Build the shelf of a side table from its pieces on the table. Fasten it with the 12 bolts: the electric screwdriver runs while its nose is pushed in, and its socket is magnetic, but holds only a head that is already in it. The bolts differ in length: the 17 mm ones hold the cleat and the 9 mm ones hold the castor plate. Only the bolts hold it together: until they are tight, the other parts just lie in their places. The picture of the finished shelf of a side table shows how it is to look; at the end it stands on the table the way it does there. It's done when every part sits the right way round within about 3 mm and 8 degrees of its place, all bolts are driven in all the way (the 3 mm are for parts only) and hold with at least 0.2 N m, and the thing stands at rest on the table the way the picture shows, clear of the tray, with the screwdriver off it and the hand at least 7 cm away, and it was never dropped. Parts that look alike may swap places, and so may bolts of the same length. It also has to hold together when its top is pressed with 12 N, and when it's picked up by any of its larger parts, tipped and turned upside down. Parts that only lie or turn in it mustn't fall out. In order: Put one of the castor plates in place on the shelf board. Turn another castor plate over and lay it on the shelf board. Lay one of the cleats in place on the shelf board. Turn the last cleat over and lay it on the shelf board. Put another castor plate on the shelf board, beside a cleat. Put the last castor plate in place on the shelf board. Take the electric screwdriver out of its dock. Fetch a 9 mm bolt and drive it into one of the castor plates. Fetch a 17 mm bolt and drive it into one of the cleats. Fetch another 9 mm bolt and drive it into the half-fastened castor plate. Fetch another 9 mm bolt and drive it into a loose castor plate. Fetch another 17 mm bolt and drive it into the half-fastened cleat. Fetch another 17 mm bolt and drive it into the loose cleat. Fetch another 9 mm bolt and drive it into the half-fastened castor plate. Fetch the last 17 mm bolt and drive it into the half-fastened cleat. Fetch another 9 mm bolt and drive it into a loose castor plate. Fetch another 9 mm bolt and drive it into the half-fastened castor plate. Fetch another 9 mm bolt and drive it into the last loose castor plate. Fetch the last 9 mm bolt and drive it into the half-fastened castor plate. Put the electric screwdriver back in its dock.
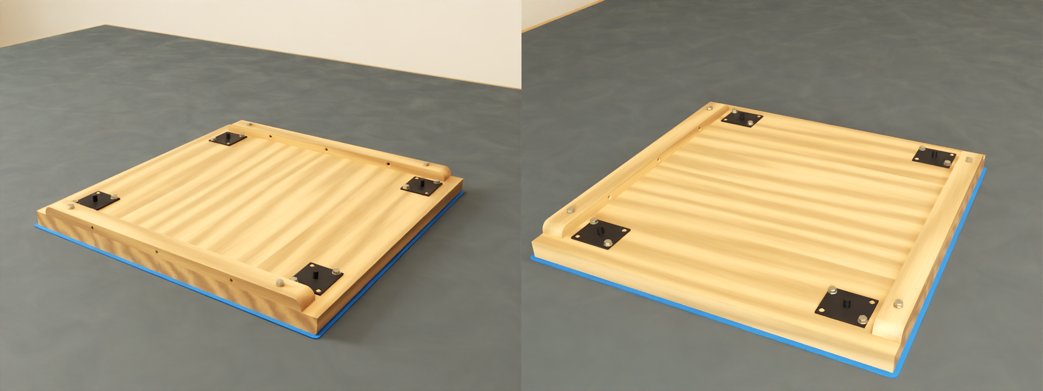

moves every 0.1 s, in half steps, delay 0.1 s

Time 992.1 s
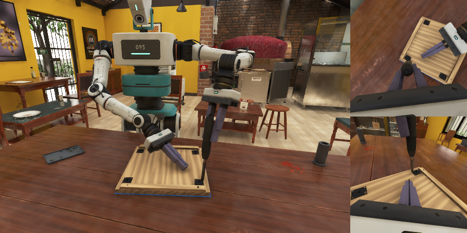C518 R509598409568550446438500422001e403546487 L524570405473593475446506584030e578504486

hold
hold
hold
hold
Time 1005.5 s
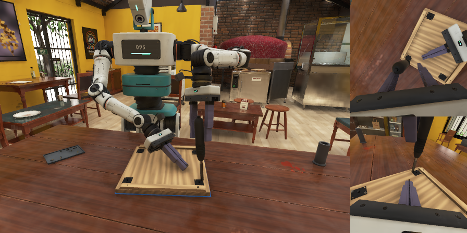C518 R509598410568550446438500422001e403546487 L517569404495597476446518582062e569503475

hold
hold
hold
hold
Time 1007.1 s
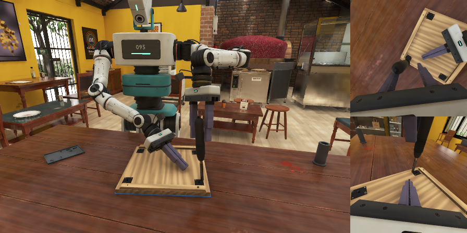C518 R509598410568550446438500422001e403546487 L517569404495597476446518582062e569503475

hold
hold
hold
hold
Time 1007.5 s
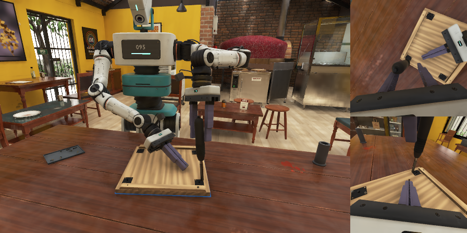C518 R509598410568550446438500422001e403546487 L516569404495597476446518582062e569503475

hold
hold
hold
hold
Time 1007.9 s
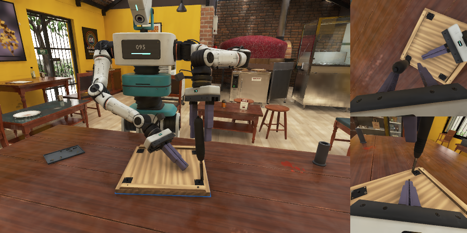C518 R509598410568550446438500422001e403546487 L517569404495597476446518582062e569503475

hold
hold
hold
hold
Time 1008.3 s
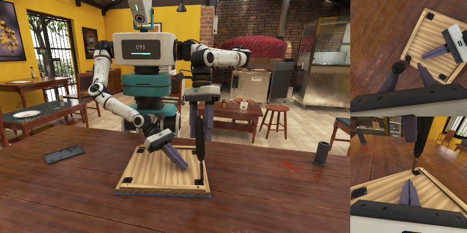C518 R509598410568550446438500422001e403546487 L517569404495597476446518582062e569503475

hold
hold
hold
hold
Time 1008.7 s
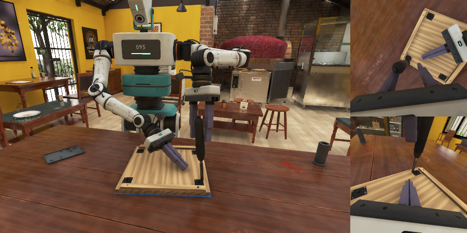C518 R509598410568550446438500422001e403546487 L517569404495597476446518582062e569503475

hold
hold
R488536502 L501504496502500500500
R488532502 L501504494
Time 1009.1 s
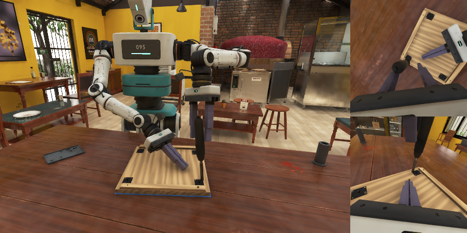C518 R509598410568550446438500422001e403546487 L517569404495597476446518582062e569503475

R488522502 L501504492506500499500
R488512502 L501504492508500497500
R488502500 L499504494508500497500
R490492500 L499502494508498497500
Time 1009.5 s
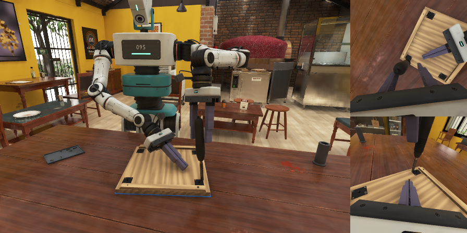C518 R509598410567552446437500422001e402545487 L517570402496598480446515583062e566503473

R492484501 L499502492508498497500
R489480506500498500500 L499504492508500497500
R478488512500496502500 L501504492508500497500
R467496518502496502500 L501502492508500497500
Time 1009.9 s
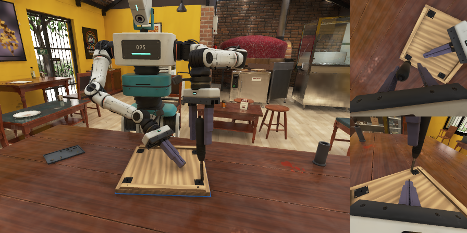C518 R506595410565554447437499422001e399545486 L516570401499599486446511583062e562503470

R458500524502494502500e445494498 L499502494508498497500
R454504527500492502500 L499504494508498497500
R458504524500494502500 L501504492508500497500
R463504519502494502500 L499504494508500497500
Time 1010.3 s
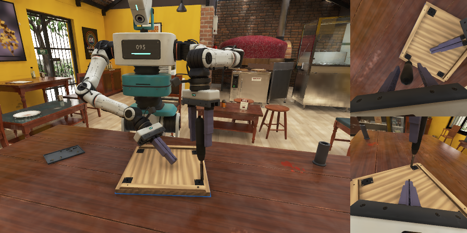C518 R497595415567556450441499419001e387544486 L516570399501600492445508583062e557503466

R474504515 L499506496
R483500509 L500510498502500498500
R493500505500498500500 L500512500
L500512500
